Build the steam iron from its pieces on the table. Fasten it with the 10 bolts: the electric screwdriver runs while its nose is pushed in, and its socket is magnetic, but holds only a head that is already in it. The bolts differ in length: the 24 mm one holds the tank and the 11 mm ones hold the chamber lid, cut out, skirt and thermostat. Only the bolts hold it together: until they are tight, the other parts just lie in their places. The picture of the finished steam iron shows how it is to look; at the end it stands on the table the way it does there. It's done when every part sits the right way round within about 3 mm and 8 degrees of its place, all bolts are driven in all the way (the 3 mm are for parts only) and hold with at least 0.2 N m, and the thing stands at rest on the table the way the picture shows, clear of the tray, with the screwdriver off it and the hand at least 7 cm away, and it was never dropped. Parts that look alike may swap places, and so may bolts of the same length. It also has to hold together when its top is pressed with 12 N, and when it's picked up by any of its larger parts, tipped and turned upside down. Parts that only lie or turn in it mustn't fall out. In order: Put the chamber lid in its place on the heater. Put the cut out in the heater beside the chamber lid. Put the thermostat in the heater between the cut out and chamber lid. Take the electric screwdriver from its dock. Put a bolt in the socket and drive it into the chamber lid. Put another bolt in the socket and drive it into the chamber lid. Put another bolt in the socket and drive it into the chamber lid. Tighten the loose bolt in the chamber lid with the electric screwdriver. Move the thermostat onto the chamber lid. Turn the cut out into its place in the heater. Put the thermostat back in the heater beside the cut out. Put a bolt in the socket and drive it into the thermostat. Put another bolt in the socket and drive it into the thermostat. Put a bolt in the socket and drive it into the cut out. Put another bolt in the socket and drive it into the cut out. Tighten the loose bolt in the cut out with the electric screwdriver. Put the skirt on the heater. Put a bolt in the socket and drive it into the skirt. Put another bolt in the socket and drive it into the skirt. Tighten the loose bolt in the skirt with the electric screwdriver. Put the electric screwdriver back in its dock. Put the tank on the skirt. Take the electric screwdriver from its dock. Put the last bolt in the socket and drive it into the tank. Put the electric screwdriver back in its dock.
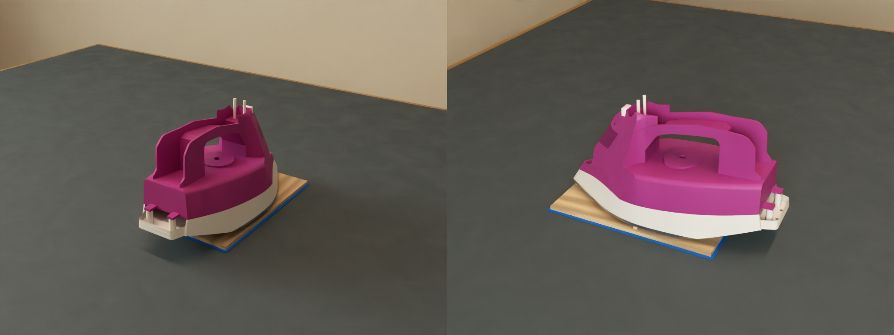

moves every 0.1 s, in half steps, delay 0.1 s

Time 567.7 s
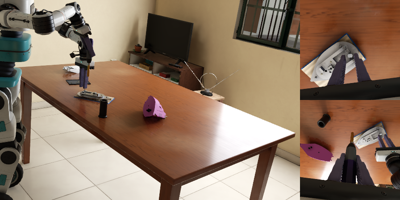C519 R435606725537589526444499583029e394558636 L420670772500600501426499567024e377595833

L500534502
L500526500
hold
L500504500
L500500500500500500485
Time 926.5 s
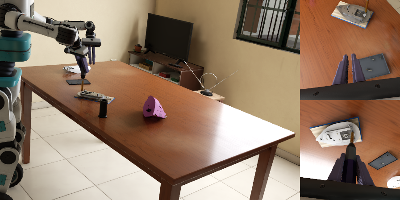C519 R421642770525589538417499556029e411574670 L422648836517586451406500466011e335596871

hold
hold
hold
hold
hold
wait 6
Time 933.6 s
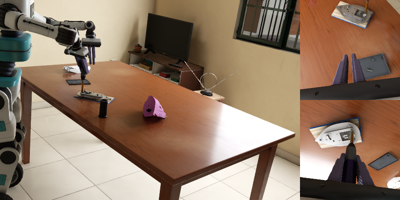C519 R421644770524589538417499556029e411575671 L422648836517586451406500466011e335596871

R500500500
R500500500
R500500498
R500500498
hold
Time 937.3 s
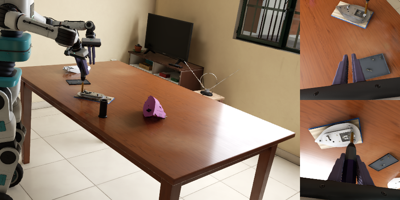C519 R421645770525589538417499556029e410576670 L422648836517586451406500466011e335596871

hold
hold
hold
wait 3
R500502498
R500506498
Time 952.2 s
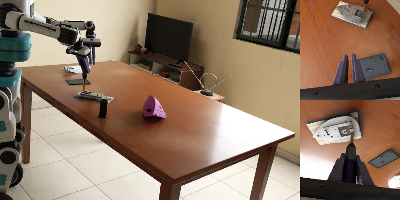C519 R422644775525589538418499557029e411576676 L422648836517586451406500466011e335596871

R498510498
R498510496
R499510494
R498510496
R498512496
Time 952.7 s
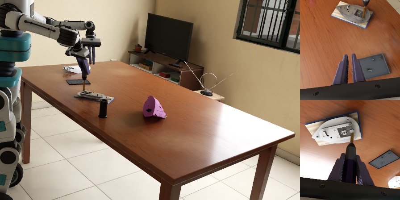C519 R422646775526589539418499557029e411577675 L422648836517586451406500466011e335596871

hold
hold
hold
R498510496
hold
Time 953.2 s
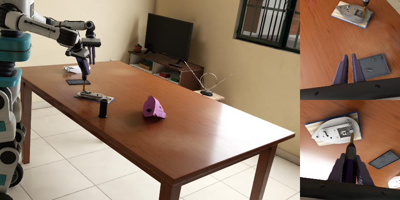C519 R422646775526589539418499557029e411577675 L422648836517586451406500466011e335596871

R498510496
R498510498
hold
R498510498
hold
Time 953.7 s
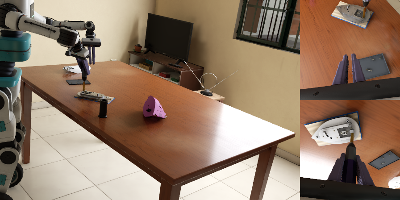C519 R422646775526589538418499557029e411577676 L422648836517586451406500466011e335596871

hold
R498510498
hold
hold
R500510498
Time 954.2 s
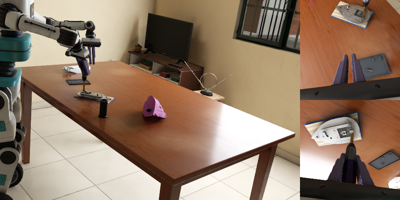C519 R422647775526589538418499557029e411578676 L422648836517586451406500466011e335596871

hold
hold
R498510498
R500510498
hold
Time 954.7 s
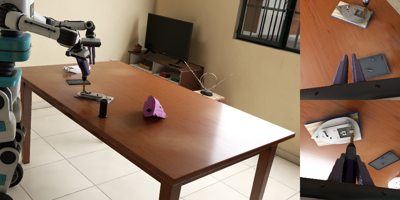C519 R422647775525589538417500556029e411578676 L422648836517586451406500466011e335596871

R500510500
R500510500
hold
hold
R500510500
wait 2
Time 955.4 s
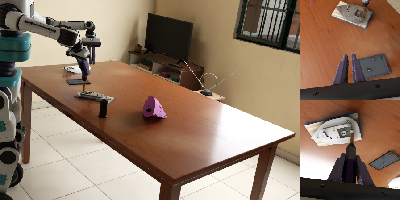C519 R422647775525589537418500557029e411578676 L422648836517586451406500466011e335596871

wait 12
R500504500
R502490500
R502474500
R500460502
R498452502
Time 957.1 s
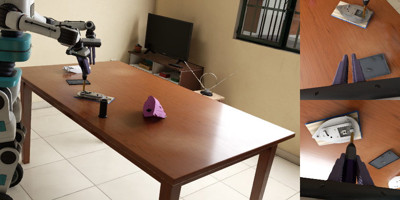C519 R423644776525589538418499557029e411576676 L422648836517586451406500466011e335596871

R498474500
hold
hold
hold
hold
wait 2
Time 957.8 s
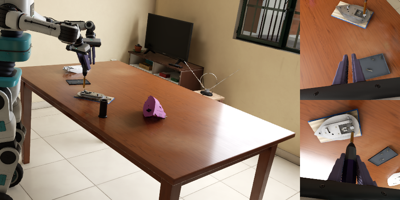C519 R422639776525589538418499557029e412573676 L422648836517586451406500466011e335596871

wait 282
L500500500500500500504
R503492492500502500500 L495500508502502500500
R506486482500506502500 L489500515504506500517
R513474463500514502500 L477502530506512501500
R519462443498522502500 L464504545510518501530
R524452428498526502500 L453506558512524499500
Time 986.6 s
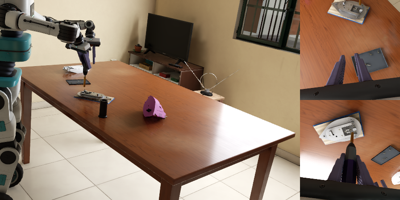C519 R424635770527589535422499563029e412572673 L419648841514587453404501472038e334595872

R527448420498530502500 L448508566512528499516
R529446416496532502500 L450508570514528501500
R531444418496532502500 L452508570514528501518
R531446422498530502500 L453510574514530499500
R527448424500530500500 L455512580516530499516
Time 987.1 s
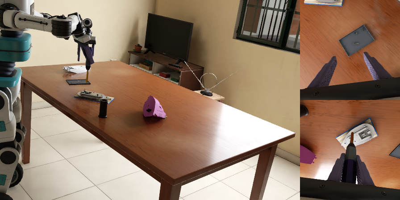C519 R432621748534591525443499582029e408564658 L406650859504592462400503498079e329590876

R525448422500532500500e476468454 L459512579516530499500
R527444418498532498500 L463514577516528499518
R529442418498532498500 L465518579516526497500
R531444418500532498500 L467518583516526495511
R529448424500530496500 L471518584516524495500
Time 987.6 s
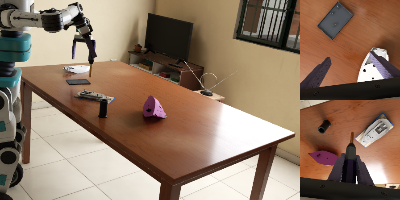C519 R439606726541590514470499595029e401556645 L396654881497597476403504526123e325587878

R524454432500526496500 L473520582518522498504
R518464449500520498500 L477520580518522498500e490486505
R513474467500512498500 L479518578518522496500
R507486485500506498500 L483516575516520495500
L486518567514516497500
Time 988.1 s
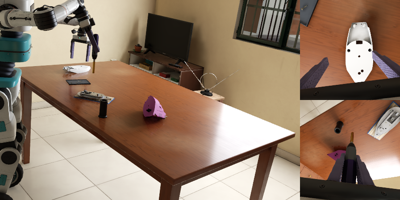C519 R444597712545589506488499599029e395554638 L389659904498600492411502546128e321584879

L490514549512512497500
L493508532508508499500
L497502516
R500498500 L502500504502500500500
hold
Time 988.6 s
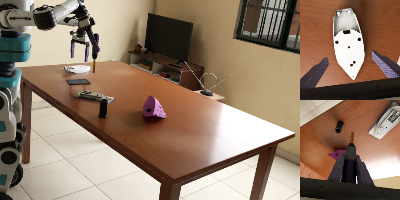C519 R444597712545589506488499599029e395554638 L388661913499600499415499553128e321584879

hold
hold
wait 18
L498504500
L498516500500502498500
L500528500
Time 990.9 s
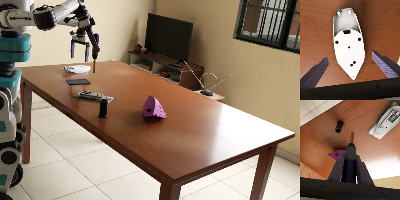C519 R444597712545589506488499599029e395554638 L388662913499600500415499553128e321584879

L500542498500502500500
L502550498500502500500
L500544500
L500534500
L498530502
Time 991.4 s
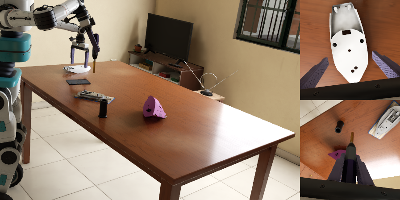C519 R444597712545589506488499599029e395554638 L388673913499600500416500555128e323588878

L498530500
L500528500
L500524500500502500494
L500518500
L500512500
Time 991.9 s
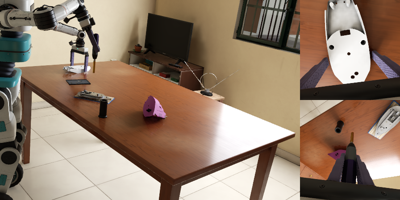C519 R444597712545589506488499599029e395554638 L388681913499600499417500555128e325592876

hold
hold
L500500500500500500479
hold
hold
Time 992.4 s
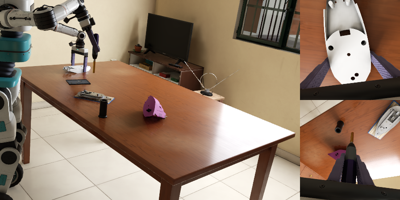C519 R444597712545589506488499599029e395554638 L388682913499600500417499555111e326592876

hold
L500500500500500498490
hold
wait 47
R498500502500498500500 L500496500
R498502504500494500500 L500488500
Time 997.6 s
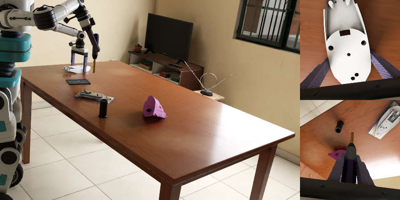C519 R444597712545589506488499599029e395554638 L388682913499600500417500555111e325592876

R497504506500488502500 L502472500
R497508510500482502500 L502458496
R497514514500474500500 L506454480498504500500
R494518518500468500500 L511456463496508500500
R494518520500464500500 L519468439494514499500
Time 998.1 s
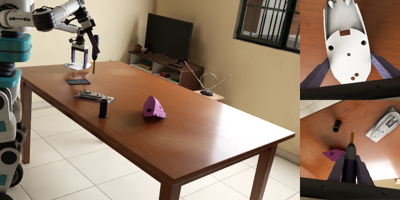C519 R444599714543589512474499597029e394555636 L388674911500600500417500556111e322589878

R494520520500464500500 L525480418492520497500
R494518518500468500500e491506489 L530490406490522497500
R495514516500474498500 L532488404490522497500e508500499
R495508512500480498500 L533488402492524497500
R495504508500486500500 L531490402494524497500
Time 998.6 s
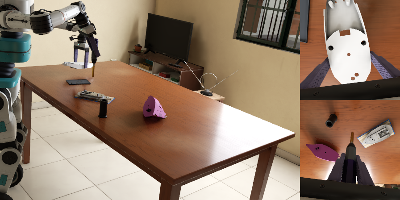C519 R443605719538589525446499584029e392558634 L395668889501600493429506570111e321588878

R498504504 L531496402494524497500
R500500502502498500500 L530494406494522495500
L530494406494522495500
L530492408496522498500
L530494408498524498500
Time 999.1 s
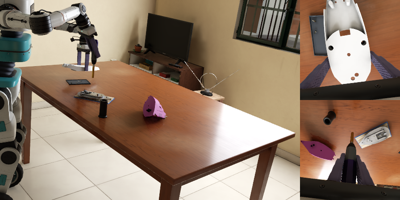C519 R442606721536589528440499580029e391558633 L404666863502599488446511583111e326592876

L530498406498524496500
L532498404500524496500
L533498400500524496500
L533496398502524498500e557516467
L531496402502524498500
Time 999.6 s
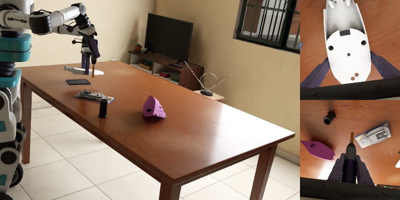C519 R442606721536589528441499580029e391558633 L412666836503599488467512593111e338599869

L530496406502524496500
L530498408502522498500
L530496408504522498500
L530494408506524499500
L528496406506524499500
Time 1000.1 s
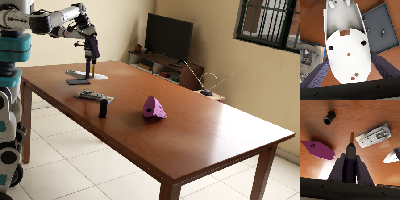C519 R442606721536589528441499580029e391558633 L420665810502600491488509599111e355602856

L526498404506522499500
L526500404506524499500
L526502404506524499500
L526504408506522499500
L524506414506520501500e543486421
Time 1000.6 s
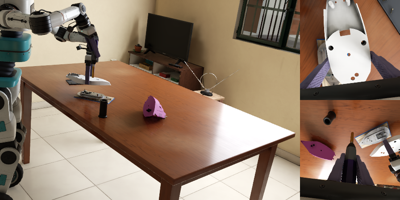C519 R442606721536589528441499580029e391558633 L428665784501600497511503599111e371603836

L516510429504518500500
L512516451502512498500
L506518474500506498500
L503516490
L500510498
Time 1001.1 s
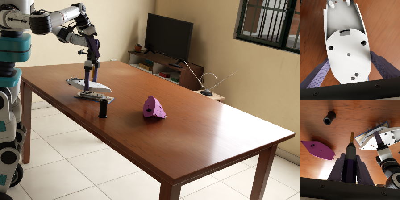C519 R442606721536589528440499580029e391558633 L432668767501600501524499597111e378601820

hold
hold
L498500500500500502500
hold
L500498500
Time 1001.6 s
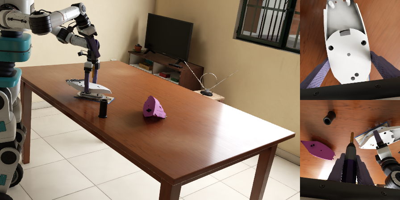C519 R442606721536589528440499580029e391558633 L432670767500600500525499597111e377602820

hold
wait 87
L500500500
L500506500502500500500
L502514498
L502522498500498500500
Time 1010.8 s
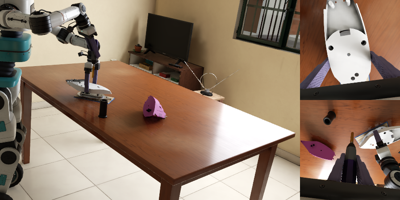C519 R442606721536589528440499580029e391558633 L432671767500600501525499597111e377602819

L500526500
L498524500
L498520500500500498500
L498516500
L498510502
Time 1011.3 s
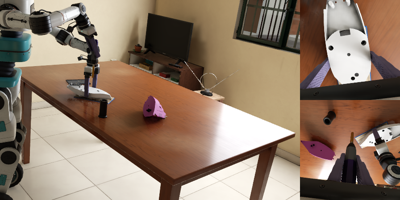C519 R442606721536589528440499580029e391558633 L432677767501600501524499597111e376604818

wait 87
L502502500
hold
L502500500
L502498500
hold
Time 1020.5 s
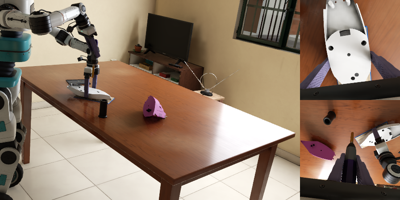C519 R442606721536589528440499580029e391558633 L432678767500600501524499597111e376605818

L502500500
hold
L500502500
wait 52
L500504498
hold
hold
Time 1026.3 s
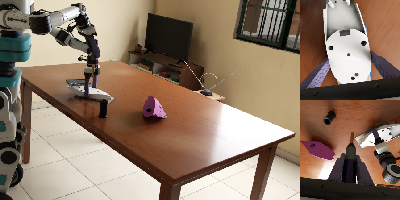C519 R442606721536589528440499580029e391558633 L432678767501600501524499597111e376605818

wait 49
L500504498502500500514
L500504498502500500504
L500504500500500500517
hold
hold
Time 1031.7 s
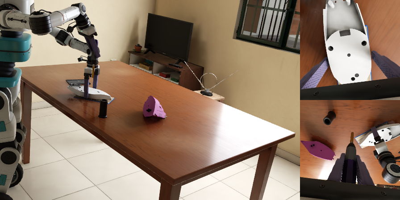C519 R442606720536589528440499580029e391558633 L432678767500600501524499597119e376605817

L500484498
L502466498
L502458500
L500462502
L498474500
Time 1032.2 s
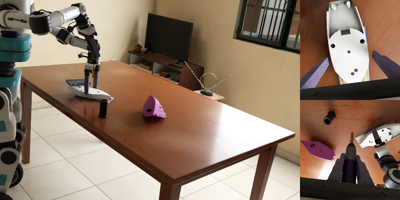C519 R442606721536589528440499580029e391558633 L433672766501600501524499597128e377603818

hold
hold
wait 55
L500502500
L502508500500500502500
L502516500
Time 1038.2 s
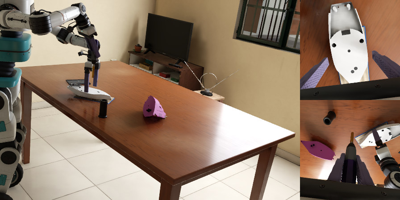C519 R442606721536589528440499580029e391558633 L432669766501600501524499597128e378602819

L500522500
L498526500498500500500
L498526500
L500526502500500500492
L500518500
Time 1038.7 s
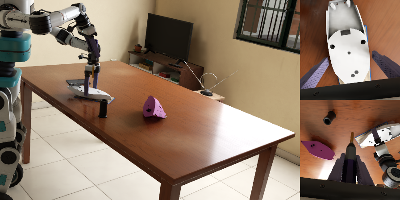C519 R442606721536589528440499580029e391558633 L432675766499600500524500597128e377604818

L500510500
hold
hold
L500500500500500500481
hold
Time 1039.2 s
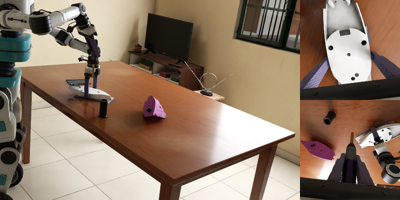C519 R442606721536589528440499580029e391558633 L432678766499600500524500597120e376605817

hold
hold
L500500500500500500490
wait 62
L498500502
hold
L500500504500502500500
hold
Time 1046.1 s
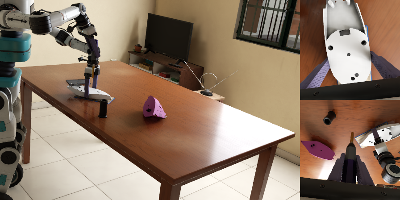C519 R442606721536589528440499580029e391558633 L432678767499600500524500597112e376605817

L500502502
hold
hold
L500504500
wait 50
L500504500500500500514
L500504500500500500503e504494502
L500504500500500500516
L500502500
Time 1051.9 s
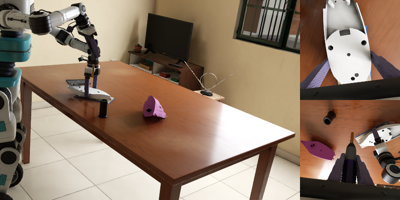C519 R442606721536589528440499580029e391558633 L432678767499600501525500597112e376604817

hold
L498500500
hold
hold
L500492500
